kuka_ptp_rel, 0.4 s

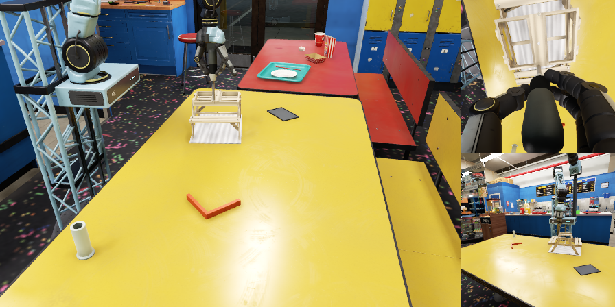R joints -3 12 15 124 -12 46 31, 540 117 299, 1 -10 -100, 100 -8 2, 24, tips 0 -22 175, 30 18 177, 0 25 177, -30 105 172. Torso joints 511. Base. Camera 825 -1326 729, -12 86 -49, 99 14 -1

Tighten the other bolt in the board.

PTP_REL {A1 -11.27, A2 6.16, A3 -0.90, A4 -5.53, A5 -13.64, A6 11.50, A7 17.90}
GRIP(9.0)
